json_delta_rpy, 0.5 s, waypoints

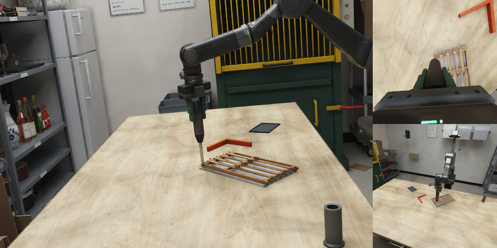R 752 2 956, -1 0 -100, -83 -55 0, 36. Base. Camera 612 1558 1312, 11 -97 -24, -99 -9 -11

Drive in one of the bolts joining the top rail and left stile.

{"arm": {"position": {"x": 0.0, "y": 0.3, "z": -4.0}, "rotation": {"roll": -0.3, "pitch": 0.0, "yaw": 0.0}, "grip": 0.24}, "base": {"forward": 0.0, "left": 0.3, "turn_left": 0.0}}
